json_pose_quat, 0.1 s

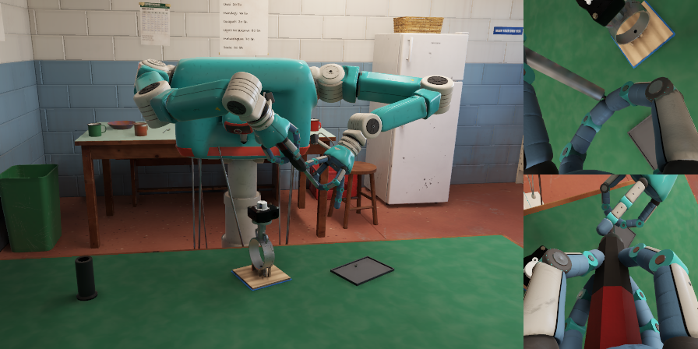R 454 94 341, -47 55 -69, 84 52 -16, 21, tips 0 -17 123, 18 0 122, 0 18 123, -16 0 123. L 380 181 229, 33 -62 -71, -89 -45 -2, 0, tips 0 4 111, 87 0 116, 0 -5 111, -87 0 116. Base. Camera 1522 -62 587, -96 8 -27, 8 100 1
{"right": {"position": [0.454, 0.094, 0.341], "rotation": [0.375, -0.474, -0.787, -0.123], "gripper": 0.021, "thumb": [0.000, -0.017, 0.123], "index": [0.018, 0.000, 0.122], "middle": [0.000, 0.018, 0.123], "ring": [-0.016, 0.000, 0.123]}, "left": {"position": [0.380, 0.181, 0.229], "rotation": [0.189, 0.785, -0.491, 0.328], "gripper": 0.000, "thumb": [0.000, 0.004, 0.111], "index": [0.087, 0.000, 0.116], "middle": [0.000, -0.005, 0.111], "ring": [-0.087, 0.000, 0.116]}, "base": [0.000, 0.000, 0.000]}

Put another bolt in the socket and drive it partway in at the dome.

{"right": {"position": [0.455, 0.094, 0.342], "gripper": 0.006, "thumb": [0.000, 0.002, 0.111], "index": [-0.012, 0.006, 0.103], "middle": [0.001, -0.013, 0.102], "ring": [0.013, 0.006, 0.104]}, "left": {"position": [0.381, 0.181, 0.230], "rotation": [0.189, 0.784, -0.492, 0.329], "gripper": 0.001, "thumb": [0.000, 0.000, 0.108], "index": [0.087, 0.000, 0.115], "middle": [0.000, -0.001, 0.109]}}
